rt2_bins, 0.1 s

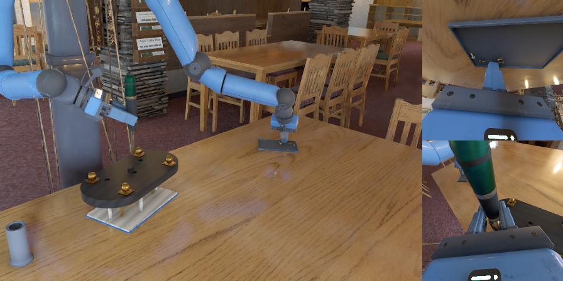R 350 18 218, 38 81 -45, 91 -42 0, 30. L 349 654 21, -29 44 -85, -83 -55 0, 0. Base. Camera 1291 -403 573, -74 55 -38, 58 81 3

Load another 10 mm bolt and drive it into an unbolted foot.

0 128 128 127 128 128 128 255 128 128 128 128 128 128 255 128 128 128
